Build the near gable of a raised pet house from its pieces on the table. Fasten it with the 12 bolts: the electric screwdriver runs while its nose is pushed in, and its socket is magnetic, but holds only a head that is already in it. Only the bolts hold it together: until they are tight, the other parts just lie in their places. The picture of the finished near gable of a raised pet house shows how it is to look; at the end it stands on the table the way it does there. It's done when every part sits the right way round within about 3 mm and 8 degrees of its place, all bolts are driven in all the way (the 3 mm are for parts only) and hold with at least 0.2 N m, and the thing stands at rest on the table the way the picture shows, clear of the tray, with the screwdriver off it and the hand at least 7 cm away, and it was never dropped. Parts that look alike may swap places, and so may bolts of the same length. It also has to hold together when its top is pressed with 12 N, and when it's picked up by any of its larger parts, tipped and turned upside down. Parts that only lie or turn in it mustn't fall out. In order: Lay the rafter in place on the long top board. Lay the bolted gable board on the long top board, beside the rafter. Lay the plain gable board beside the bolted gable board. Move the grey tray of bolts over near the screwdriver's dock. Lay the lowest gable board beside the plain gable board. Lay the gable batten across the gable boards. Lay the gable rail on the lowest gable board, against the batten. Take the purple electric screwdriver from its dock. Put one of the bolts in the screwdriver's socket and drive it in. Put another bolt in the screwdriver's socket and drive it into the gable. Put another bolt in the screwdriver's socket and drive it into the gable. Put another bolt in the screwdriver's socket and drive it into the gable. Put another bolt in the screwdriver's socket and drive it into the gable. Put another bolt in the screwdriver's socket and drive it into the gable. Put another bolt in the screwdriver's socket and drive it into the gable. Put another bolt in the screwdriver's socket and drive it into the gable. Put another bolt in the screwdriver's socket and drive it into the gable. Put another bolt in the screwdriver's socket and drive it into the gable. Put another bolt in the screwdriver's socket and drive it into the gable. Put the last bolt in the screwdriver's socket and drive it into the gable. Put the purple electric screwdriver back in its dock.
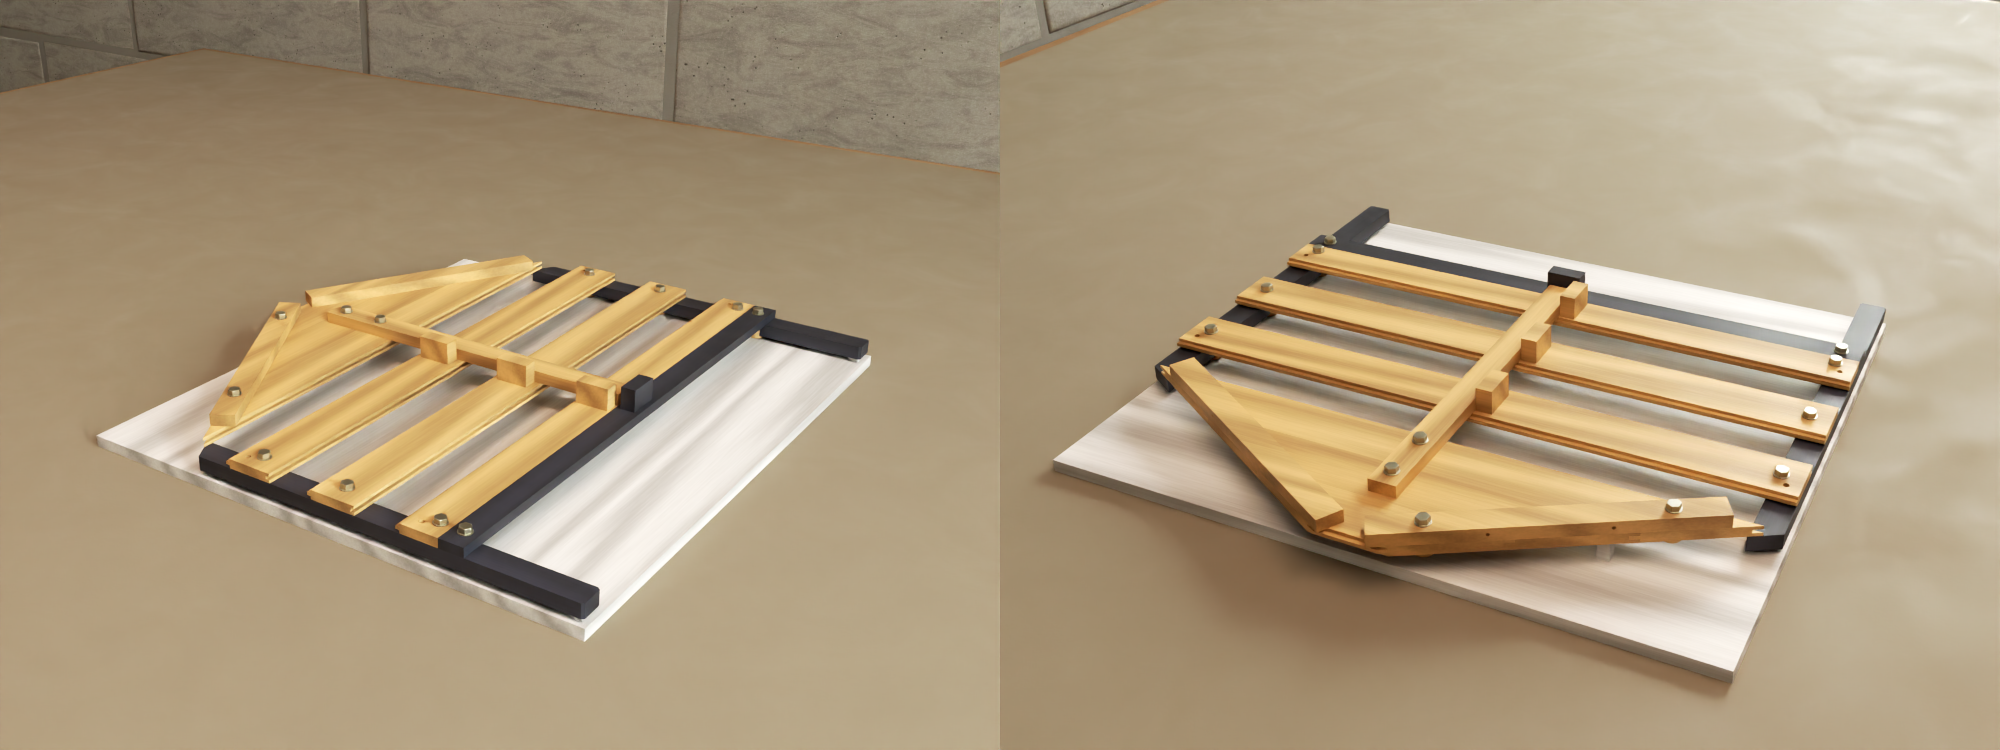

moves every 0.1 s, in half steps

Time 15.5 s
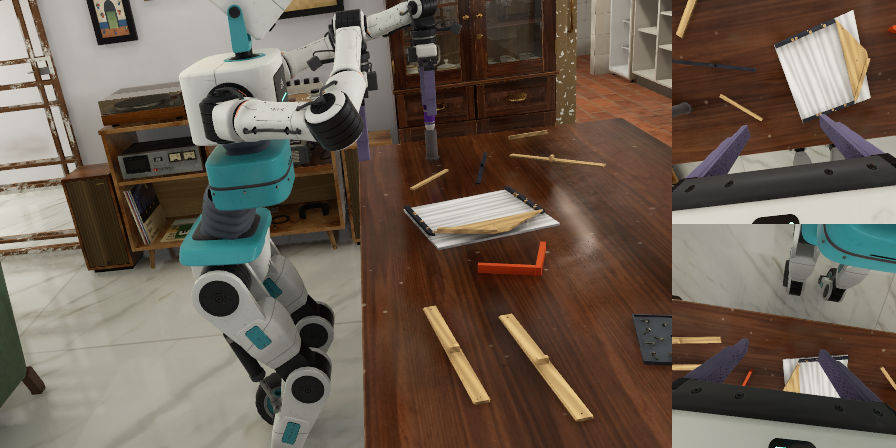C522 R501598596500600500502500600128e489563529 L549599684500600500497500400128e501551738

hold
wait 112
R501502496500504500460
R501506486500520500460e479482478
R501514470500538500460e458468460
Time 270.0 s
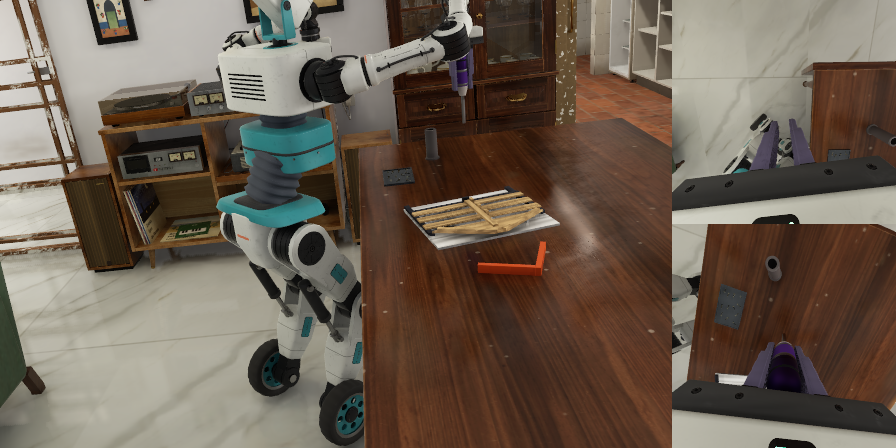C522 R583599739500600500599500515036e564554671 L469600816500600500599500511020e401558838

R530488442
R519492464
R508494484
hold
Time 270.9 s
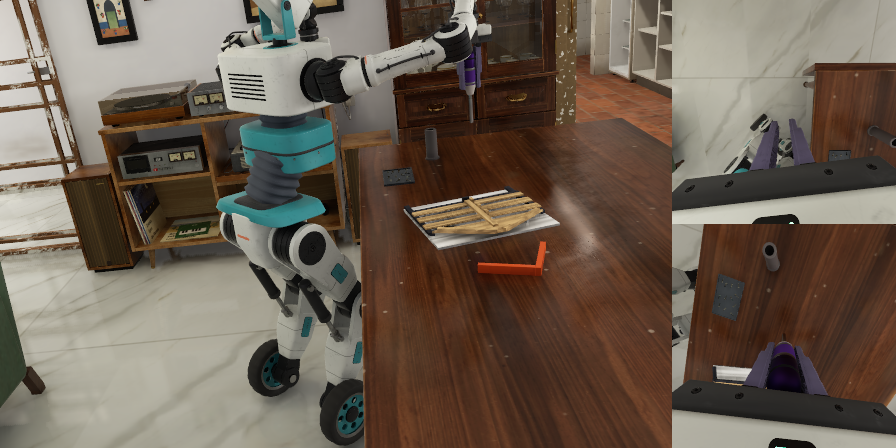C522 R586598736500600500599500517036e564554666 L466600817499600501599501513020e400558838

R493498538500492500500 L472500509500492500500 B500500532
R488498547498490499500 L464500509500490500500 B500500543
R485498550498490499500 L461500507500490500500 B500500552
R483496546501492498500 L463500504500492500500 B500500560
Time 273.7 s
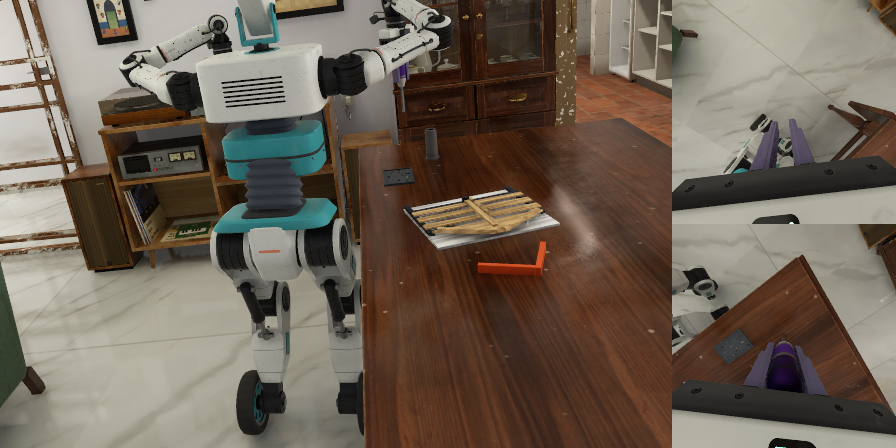C522 R543598798500600500572500570036e564555732 L398600797499600500574501567020e329558772

R526498475500508500500 L525500510500506500500 B500500458
R523498475500506500500 L524500509500508500500 B500500452
R520496475500506500500 L523500506502508501500 B500500445
R519496474500506500500 L523500503503506500500 B499500439
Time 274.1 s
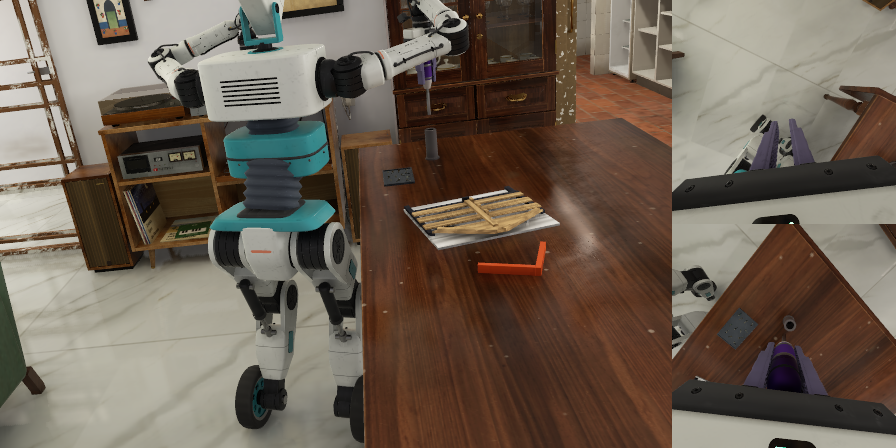C522 R562598774500600500585500553036e571556707 L421600803499600500587501550020e348558790

R517498473500506500500 L522500502501506498500 B500500434
R513498474 L520500501 B500500429
R509498479497504500500 L518500500500504500500 B500500425
R508498481 L514500499500504500500 B500500423
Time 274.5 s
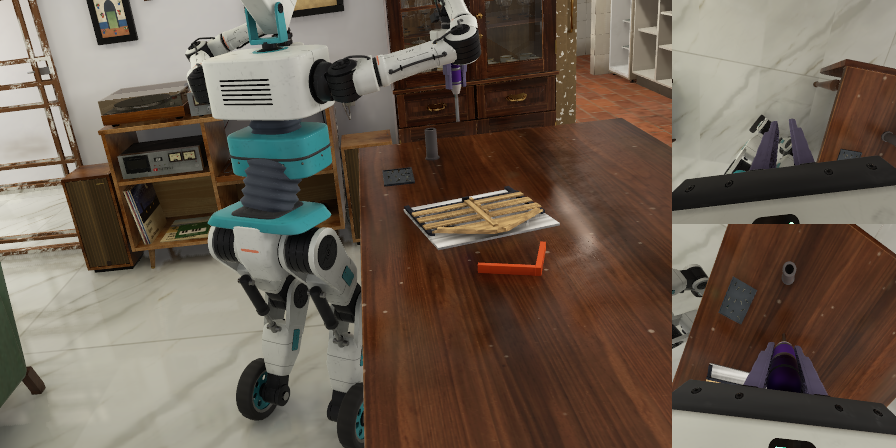C522 R579598739500600499595500530036e572557673 L450601803499600500596501526020e375557808

R505498484500504500500 L511498499500504500500 B500500421
R502496488 L508500499 B500500419
R502496491500502500500 L507500498 B500500418
R499498494 B500500419
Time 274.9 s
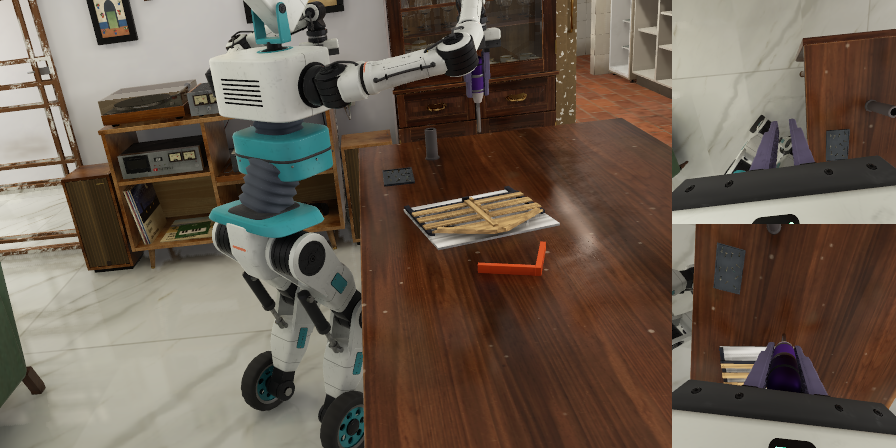C522 R587598699500600499600500504036e562558638 L479600795499600500600501500020e408557819

B500500420
R499498502 B500500421
R501496506 L496500502 B500500424
R501498511500498500500 L493500505 B500500428
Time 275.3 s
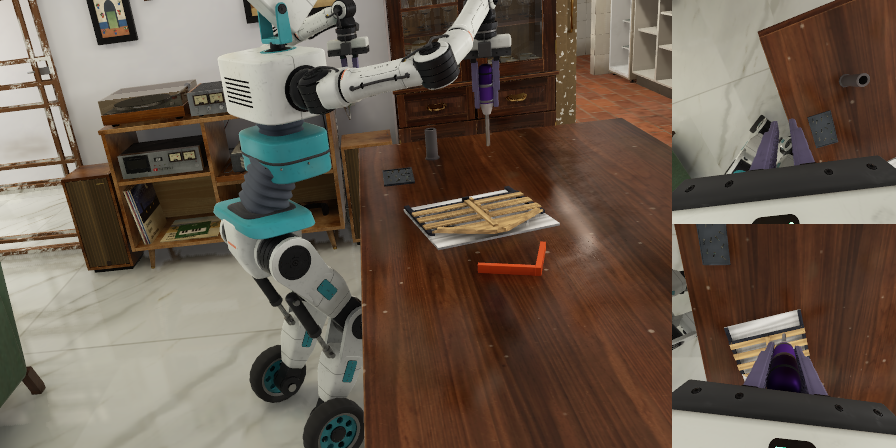C522 R584598664500600500598500480036e546558610 L502601783499600500597501477020e439557823

R500498516500496500500 L489500507501498498500 B500500432
R503496518498496499500 L488500508500496500500 B500500437
R505496519498496499500 L487498510500496500500 B500500443
R507498523500496500500 L486500514500496500500 B500500449
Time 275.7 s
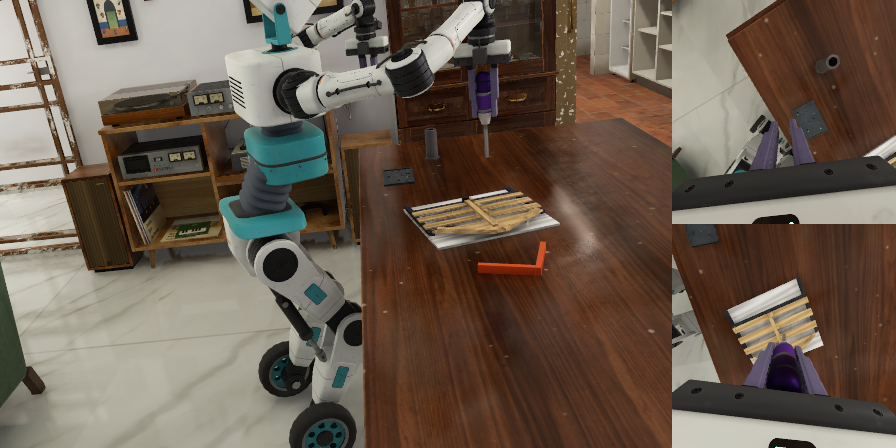C522 R578598641500600499594500465036e530557593 L515600771500600501592501461020e462557821

R507498526500494500500e510490516 L485500516500494500500 B500500456
R510496529500494500500 L485500516500494500500 B500500463
R510496532500494500500 L482500516498494499500 B500500470
R512498530500494500500 L482500519500494500500 B500500478
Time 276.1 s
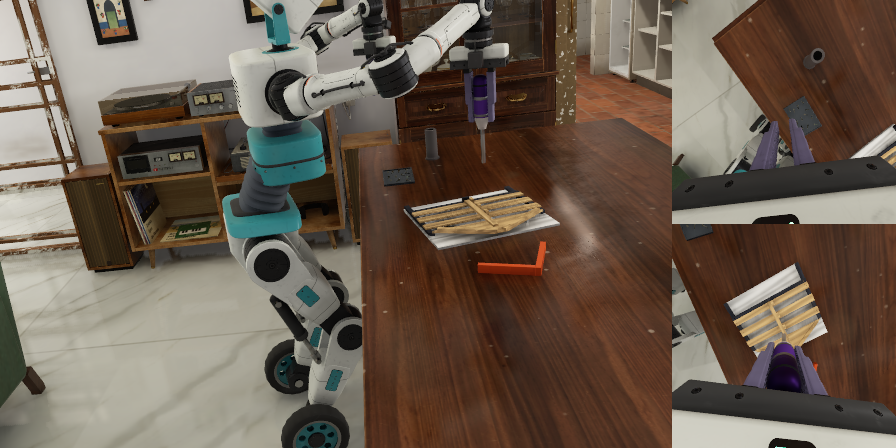C522 R574598633499600499591500459036e521555586 L520600766500600500590500456020e473558820

R512498533500494500500 L481500520500494500500 B500500486
R515498535500494500500 L481500520500492500500
R513498534501492498500 L481500520500492500500
R511496527500494497500 L485500516
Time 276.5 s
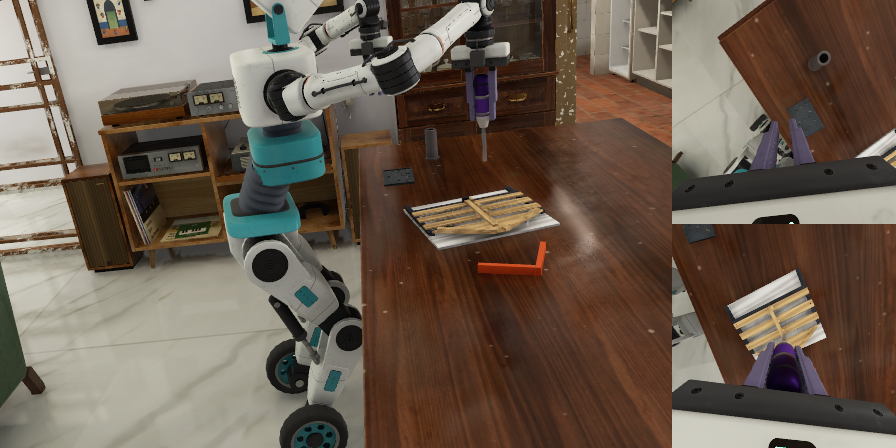C522 R576599638500600500593500463036e522555589 L517600769500600501591500459020e471559822

R506496515 L492500509500498500500
R501498506500500500500 L497500503500498500500
hold
R500498500
hold
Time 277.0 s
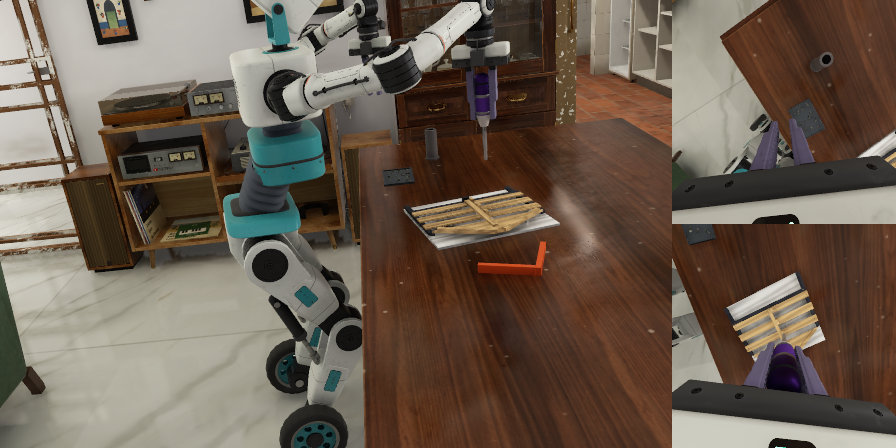C522 R577598639500600499593500463036e523554591 L517600770500600501592500460020e469559823

hold
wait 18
R496498505500498500500 L500506497500500500488
R488500521500492500500e500490503 L503524490500496500500e500496500
R477502541500486500500 L506546479500494500500
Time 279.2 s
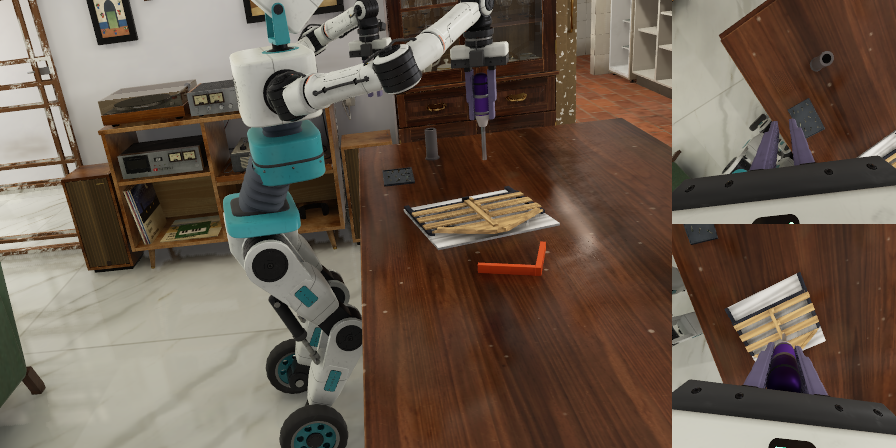C522 R576599641500600499594500465036e523554591 L517603769500600501592500461020e470559823

R465502562500478500500e506486515 L508566471500492500500e512510494
R459506575500472500500 L512580466500488500500
R456506580500470500500 L516584464498488499500
R454504581502470501500 L516588464498488499500
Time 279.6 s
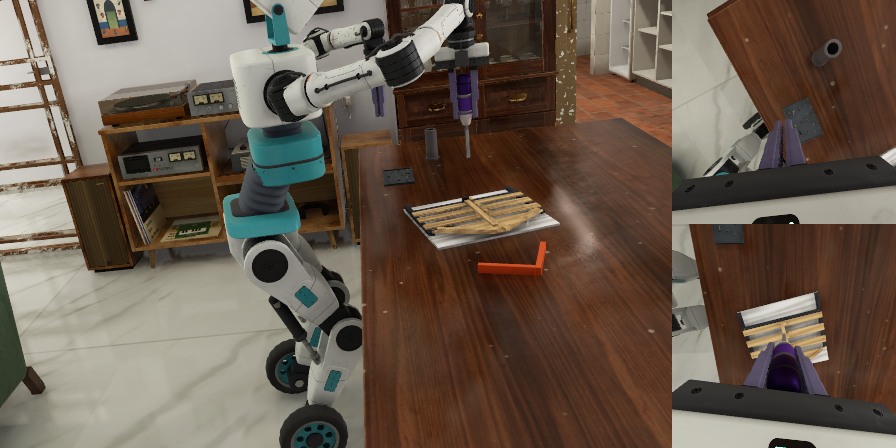C522 R567600656501600499599499484036e526552596 L520619762499600501595501469005e474563821

R454504581502470501500 L515590463498488499500
R452506582502470501500 L513590462498488499500
R454506579502470501500 L513588464498488499500
R459506570500474500500 L513586464498488499500
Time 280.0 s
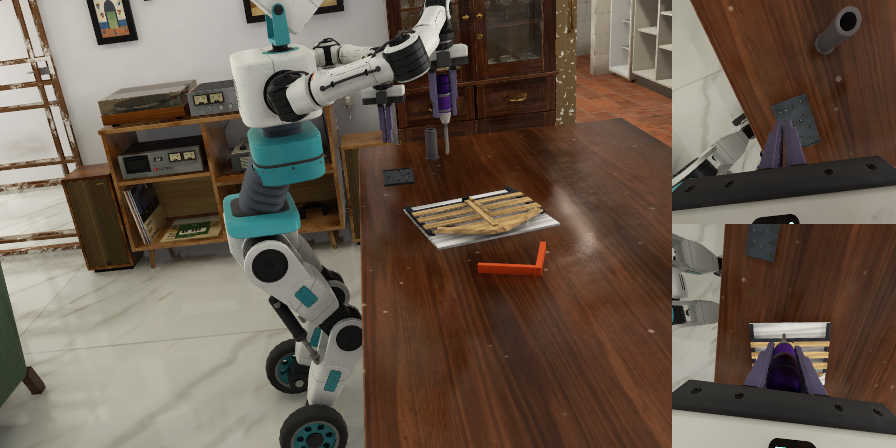C522 R557602674500600499600500507036e531551605 L523639754499600501597501477005e481572817

R468504552500480500500e512490533 L515584463498488499500
R478502534502486501500 L511578465500488500500
R489498514 L509560474501492498500
L507540482500494497500
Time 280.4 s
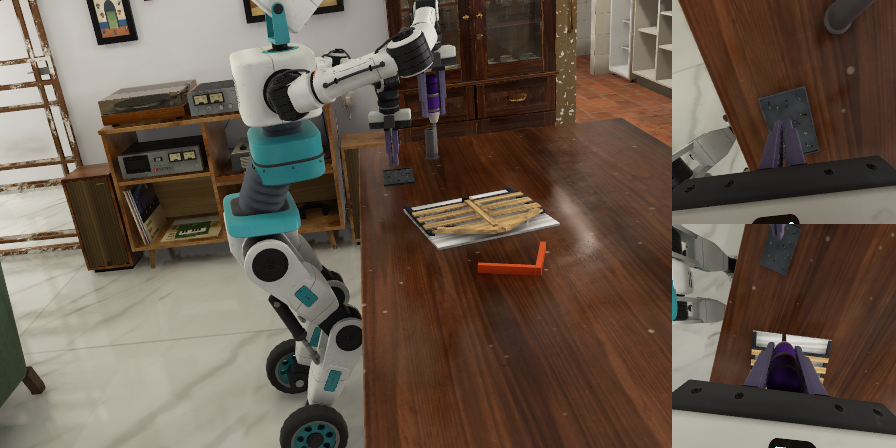C522 R552603682500600499598500518036e532550610 L525656747499600501599501486005e488580811

hold
R500498500 L501502498
hold
L500500500
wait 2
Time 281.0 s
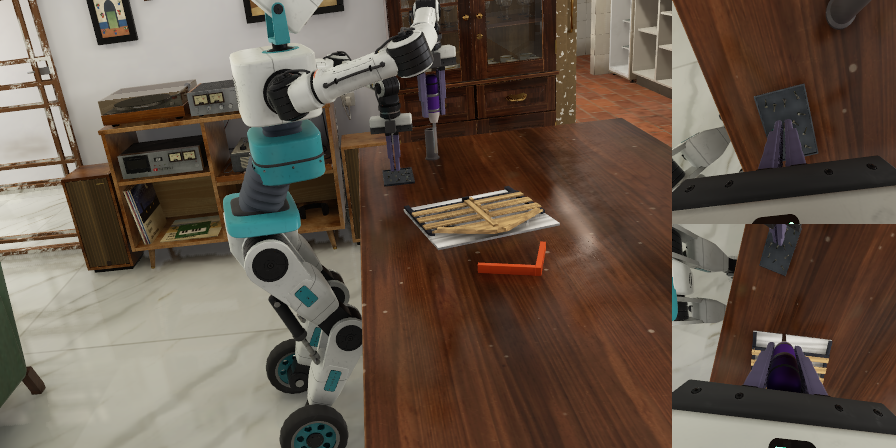C522 R552603682500600500598500518036e532550610 L526658746500600500599500487005e488581810

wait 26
L500502500
L500508500500498500500
L500512500500496500500
L500512500
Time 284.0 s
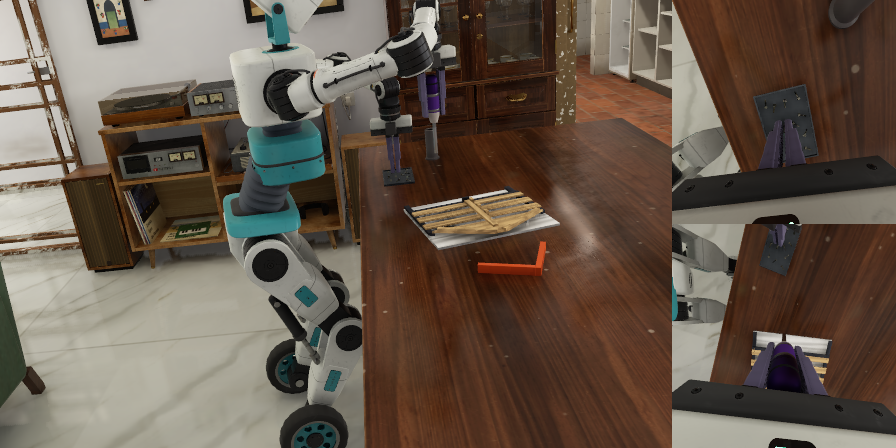C522 R552603682500600500598500518036e532550610 L526660746500600500599500489005e488582810

L498510499500498500500
L498510499
L500510500
L500506500
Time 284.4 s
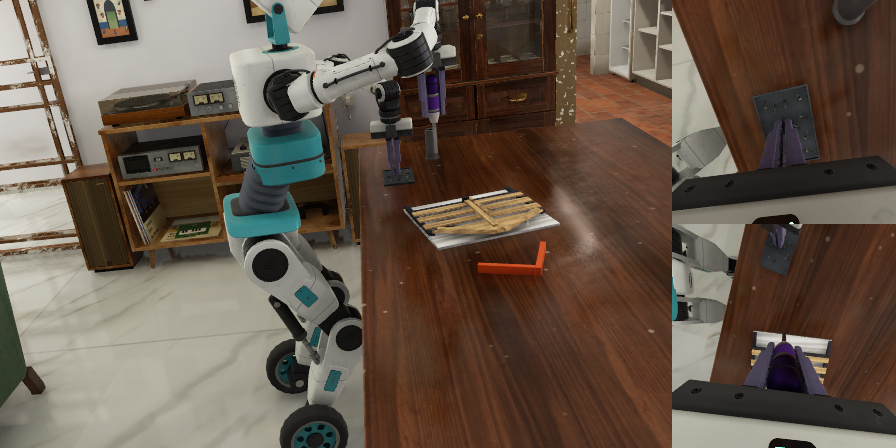C522 R552603682500600500598500518036e532550610 L526662746500600500599500489005e488583810

L500504500
L500504500
L500504500
L500504500
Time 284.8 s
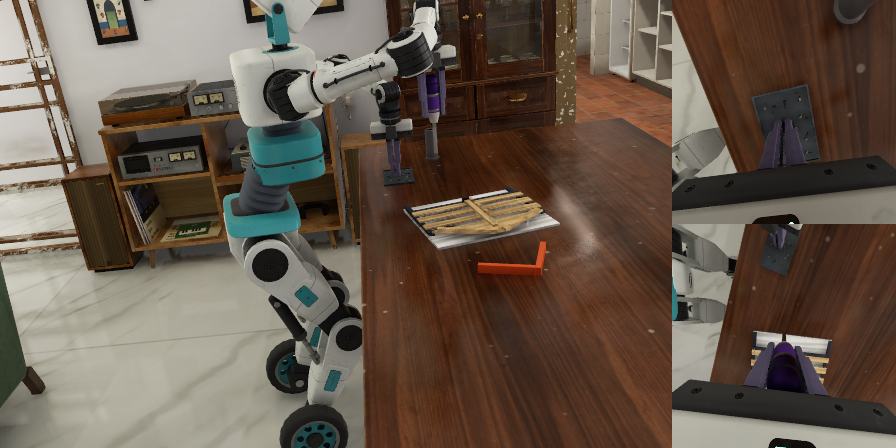C522 R552603682500600500598500518036e532550610 L526663746500600500599500489005e488583810

L500504500
L500504500
L500500500
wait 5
L500500500500500500497
L500502500
hold
L500504500
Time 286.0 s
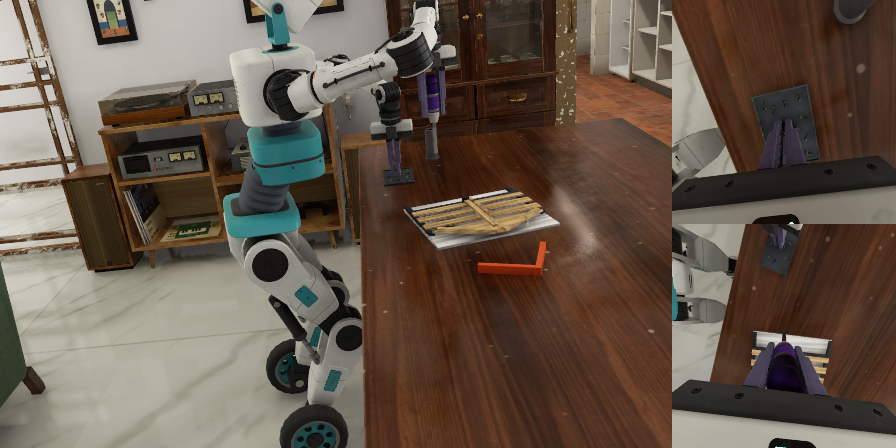C522 R552603682500600500598500518036e532550610 L526663746500600500599500489003e488583810

hold
hold
hold
L500504500500500500497
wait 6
R499498504 L500500500
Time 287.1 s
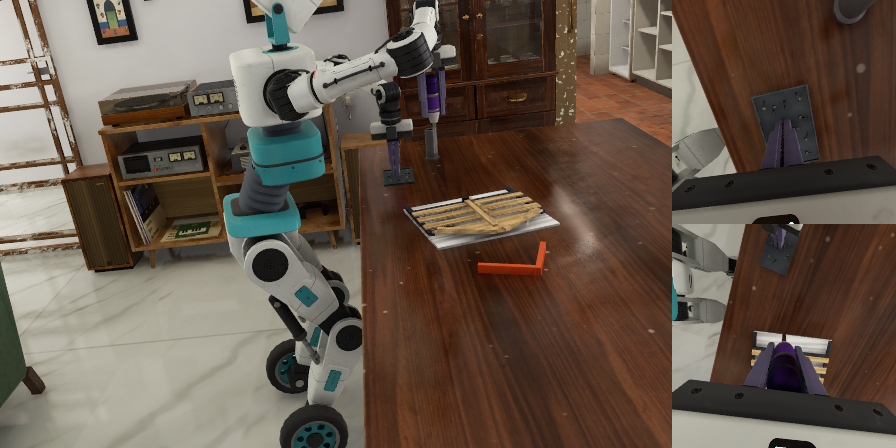C522 R552603682500600500598500518036e532550610 L526663746500600500599500489002e488584810

R494500521 L500486500
R488504537 L501468496499498502500
R485506544 L507460488492492501500
R485506547 L519462474483486502500
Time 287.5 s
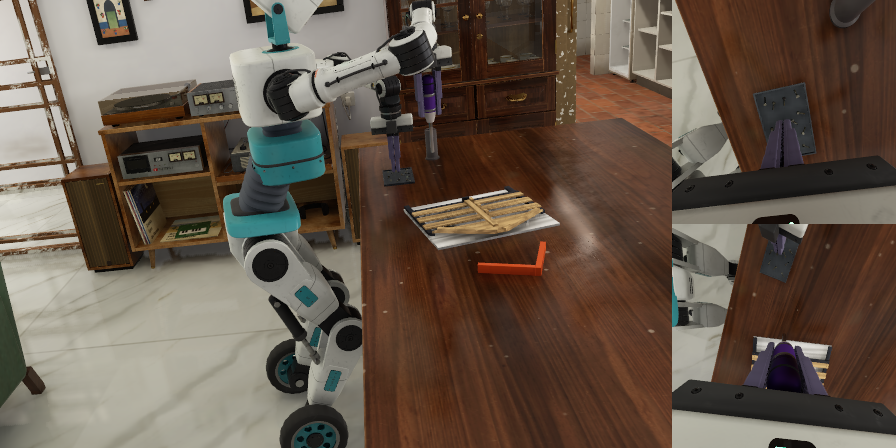C522 R550604688500600499598500518036e534550616 L527657744500600498600500492002e488581810

R485506550 L537466448469476500500
R484506549 L553468422454466499500
R482506547 L557470417447464496500
R482506547 L554472420442468489500
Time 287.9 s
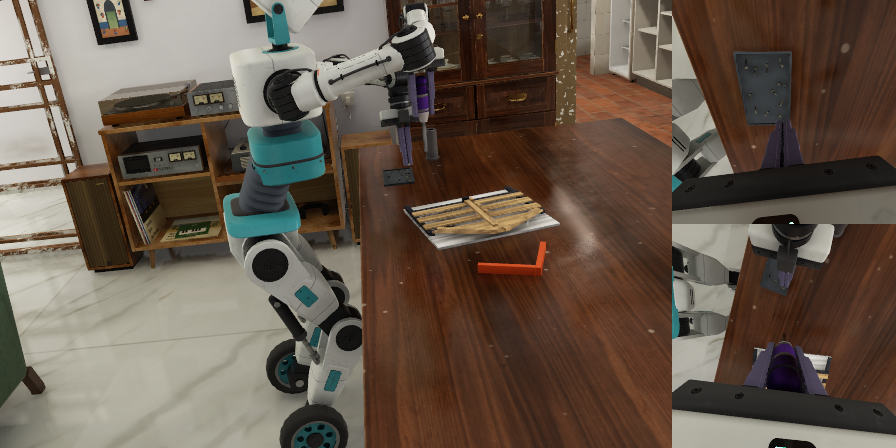C522 R546606699500600499598500518036e536549625 L537650730504595468599501514002e487585810

R485506544 L542474429436478487500
R488504537 L528478437433488484500
R494502521 L513482446429498483500
L504486451426506481500
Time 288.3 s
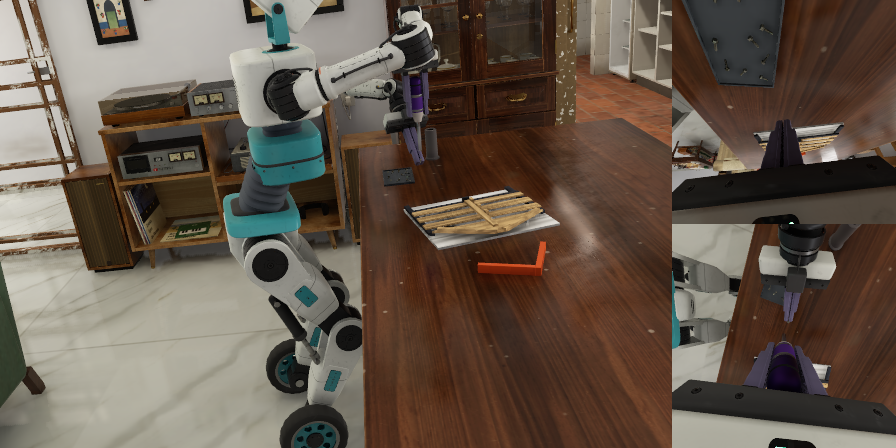C522 R543607707500600499598500518036e536549632 L543645716516567428597501523002e476597814

R500498500 L501486457426508481500
L500486462430506484500
L500488472443504487500
L500490482461504491500
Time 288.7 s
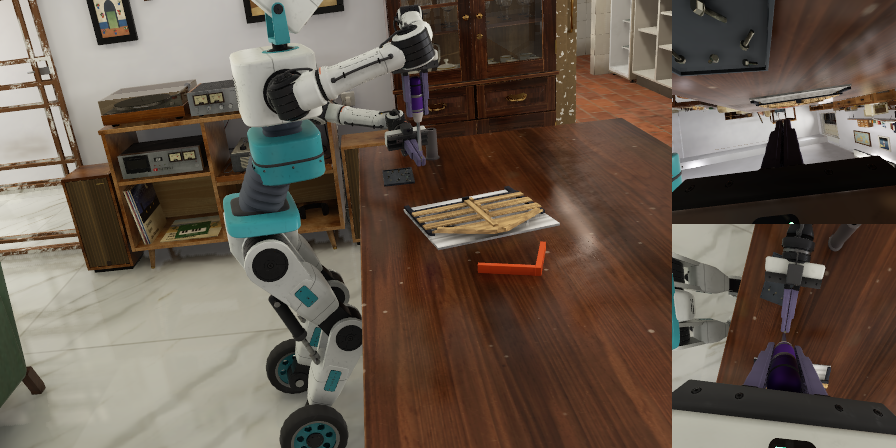C522 R543607707500600500598500518036e537550632 L544642708518522404598500518002e465617807

L499494492480502496500
L500498497
hold
hold
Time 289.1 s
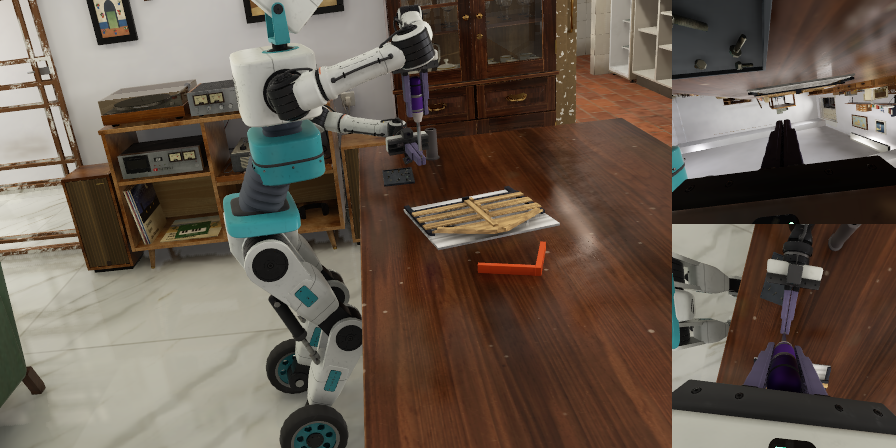C522 R543607707500600500598500518036e537550632 L544641707517513402598500517002e464621804

hold
hold
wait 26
R500498500500510500500
R500500500500528500500
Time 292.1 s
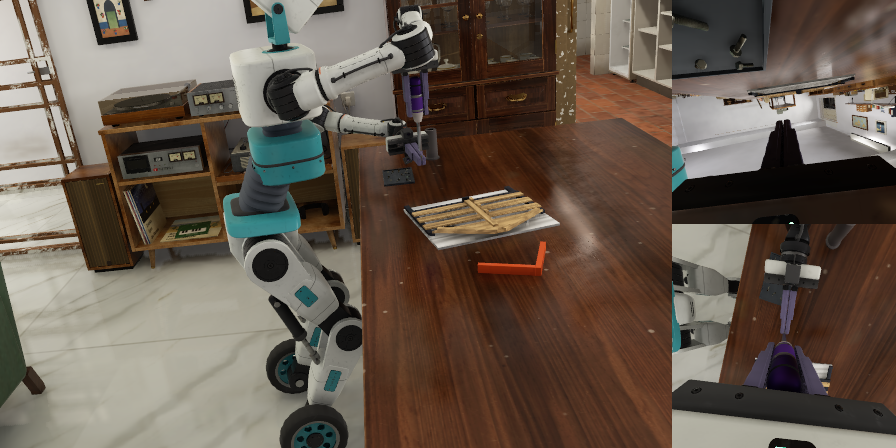C522 R543607707500600500599500512036e536549632 L544642707517513402598500517002e465621804

R500500500500548500500
R499500502500566500500
R499500502500578500500e494482501
R499500502500580500500
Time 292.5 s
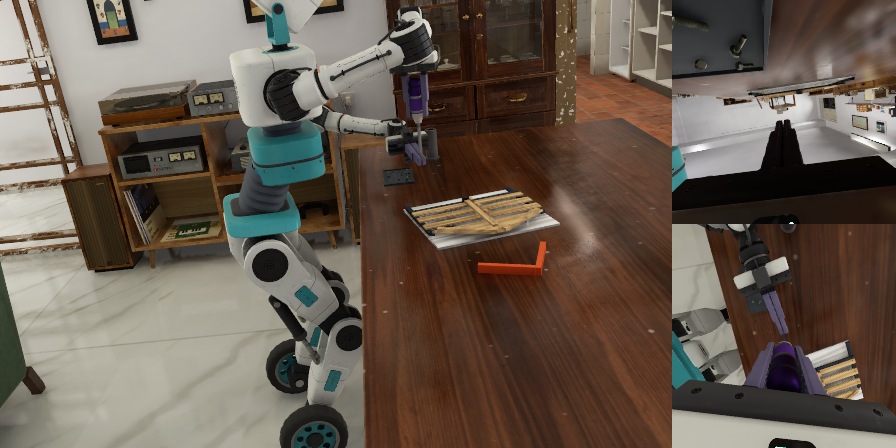C522 R543608707500600500592500461036e536547632 L544642707517513402598500517002e465621804

R499500502500580500500
R498502499500580500500
R500500500500580500500
R500498500500578500500
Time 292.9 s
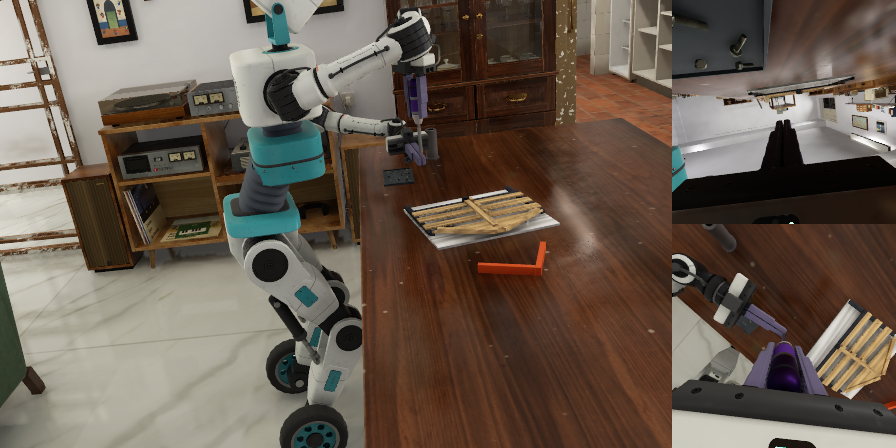C522 R543609707500600500553500415036e535545632 L544642707517513402598500517002e465621804

R500500500500568500500
R500500500500554500500
R500500500500534500500
hold
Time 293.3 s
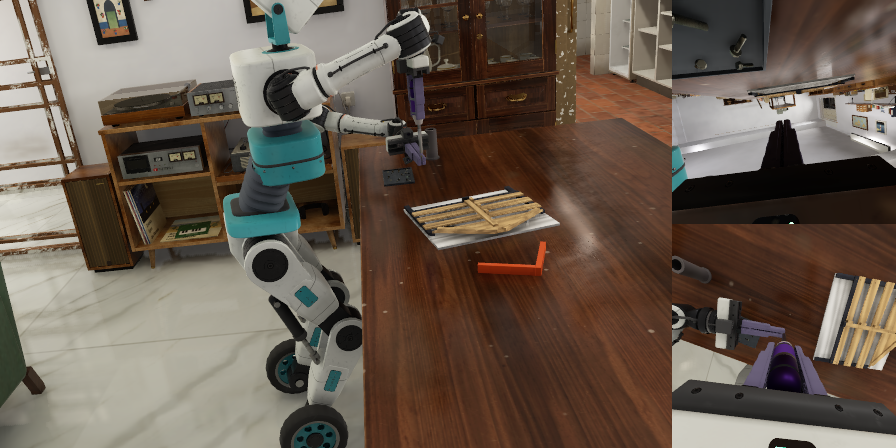C522 R543609706500600500522500402036e534543632 L544642707517513402598500517002e465621804

R498498499498502499500
hold
R500498500500500500500
hold
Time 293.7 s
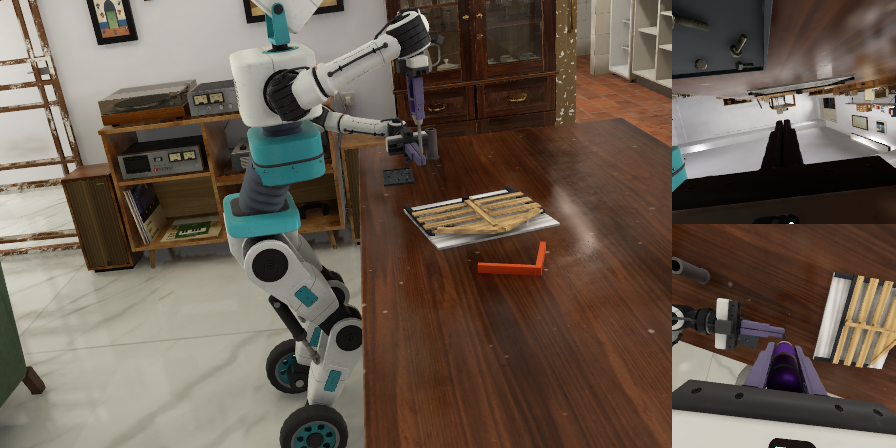C522 R543609706500600500522500402036e534543632 L544642707517513402598500517002e465621804

hold
hold
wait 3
R500496497503500500500
R502498488512500502500
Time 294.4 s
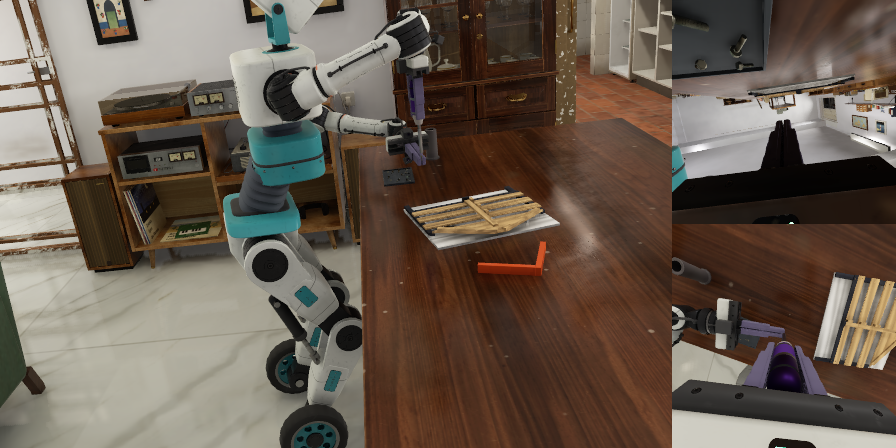C522 R543609706500600502522502402036e534543631 L544642707517513402598500517002e465621804

R504500480520500504500
R506502474529500506500
R504506473531500507500
R503508471529500506500
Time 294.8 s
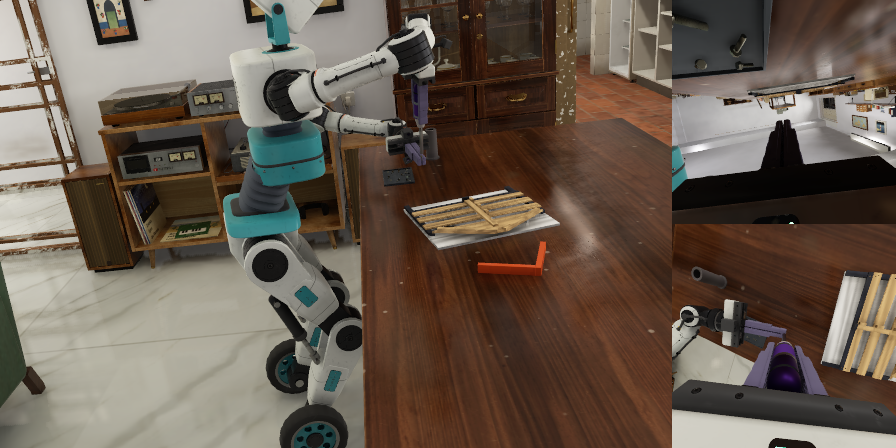C522 R544610700496597523521523405036e533549614 L544642707517513402598500517002e465621804

R502506476525500505500
R501504486517500504500
R502504494510500503500
R501506498
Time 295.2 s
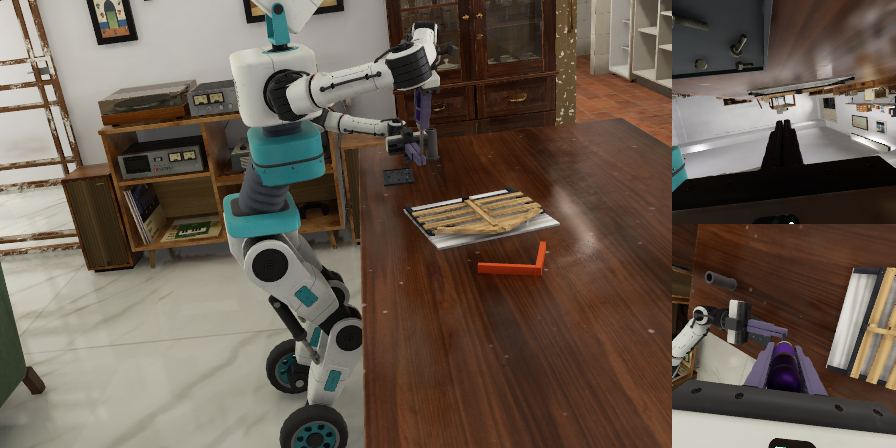C522 R545612698494594534520535408036e530556602 L544642707517513402598500517002e465621804

R500504500
R497504500
R499502502
R499502502e500492503
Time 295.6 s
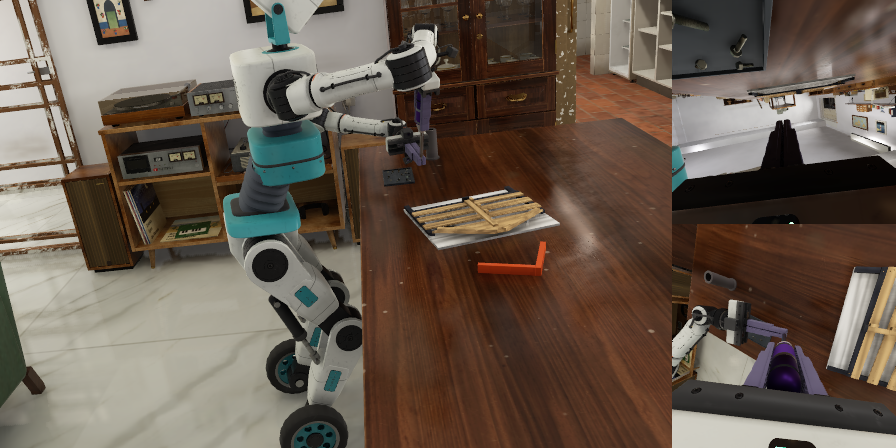C522 R545613698494594534520535408036e530556602 L544642707517513402598500517002e465621804

R498500506497500500500
R497496513488500498500
R495494522480498496500
R496494527475490493500
